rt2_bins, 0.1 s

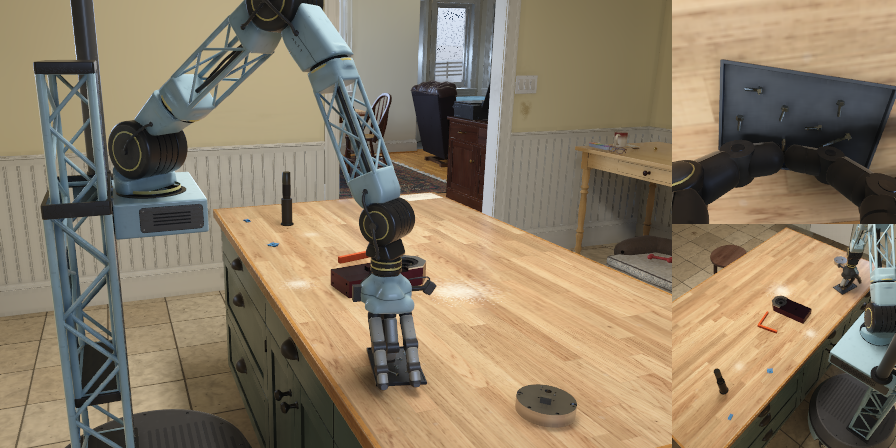R 455 -490 779, 0 0 -100, -16 -99 0, 0, tips 0 -13 158, 30 113 166, 0 10 160, -30 114 166. Camera -14 -1526 1362, 32 91 -26, 94 -33 0

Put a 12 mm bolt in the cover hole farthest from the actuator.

0 129 133 131 130 132 124 255 128 128 128 128 128 128 128 128 128 128 128 128
